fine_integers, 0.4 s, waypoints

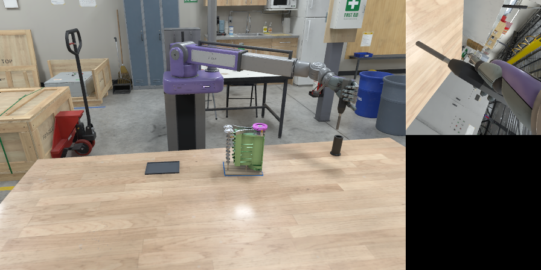R 681 617 296, 89 -35 -30, 34 94 -8, 0, tips 65 96 79, 21 43 88, 5 34 80, -11 31 76, -28 39 73. Base. Camera 1700 -74 659, -90 10 -42, 11 99 -1
68082,61745,29626,2675,18639,-3168,0,6515,9580,7903,2118,4309,8757,510,3404,8048,-1084,3134,7588,-2766,3921,7252,0,0,0

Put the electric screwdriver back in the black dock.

62532,67007,26792,2210,18751,-2810,0,6446,9566,7933,2130,4167,8339,561,3344,7482,-1085,3086,7116,-2753,3900,7111,-1,-1,0
